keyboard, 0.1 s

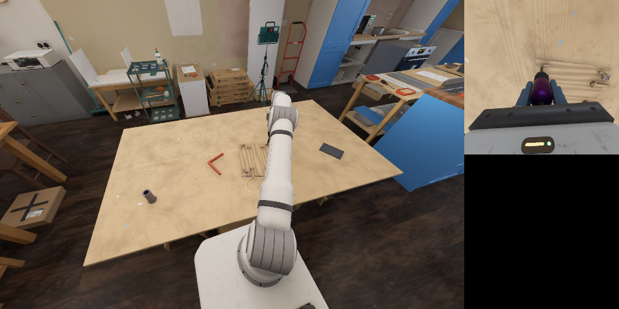R 263 654 826, 2 100 2, 25 1 -97, 35. Base. Head -19 48. Camera 824, 0 74 67, 100 0 0

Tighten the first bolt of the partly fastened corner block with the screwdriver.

> r2 x35
